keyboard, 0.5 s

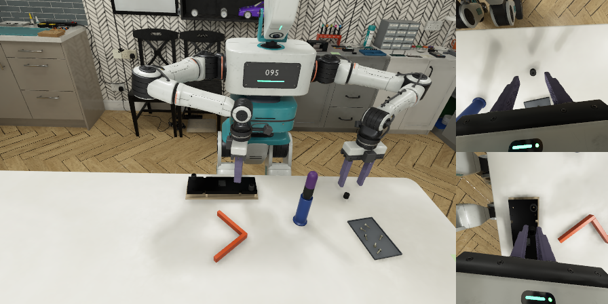R 59 627 728, 1 100 -1, -13 -1 -99, 19. L 469 640 730, 0 100 0, 99 0 12, 62. Base. Camera 718, 2 58 81, 100 -4 0

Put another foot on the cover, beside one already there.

R> a108 r5 s9 q4 x19
